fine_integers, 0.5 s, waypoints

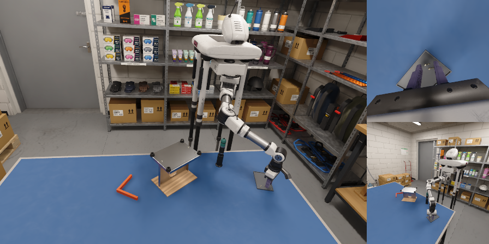R 826 124 789, 0 0 -100, 62 -79 0, 30. Base. Camera 1638 -561 1700, -85 15 -50, 14 99 7
82596,12384,78853,-29670,-10226,-35,2961,0,0,0

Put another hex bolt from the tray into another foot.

82543,12503,78260,-29549,-10681,40,2281,-7,-18,0
